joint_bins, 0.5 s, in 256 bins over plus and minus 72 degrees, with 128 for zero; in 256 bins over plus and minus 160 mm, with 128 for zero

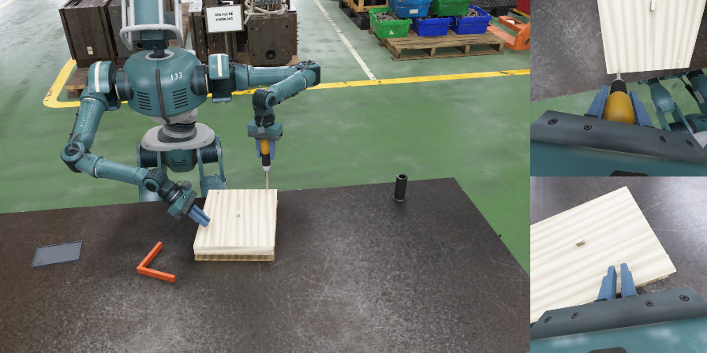R joints 64 12 -85 80 -109 40 -9, 496 136 82, 20 68 -70, 96 -28 0, 10. L joints 80 91 -76 132 -87 92 17, 308 354 206, 2 -1 -100, -42 -91 0, 36. Torso joints 379. Base. Camera 1708 289 1035, -84 4 -55, 7 100 -4

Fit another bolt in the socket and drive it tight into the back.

128 128 128 128 128 128 128 23 128 129 128 127 128 128 127 0 128 128 128 128
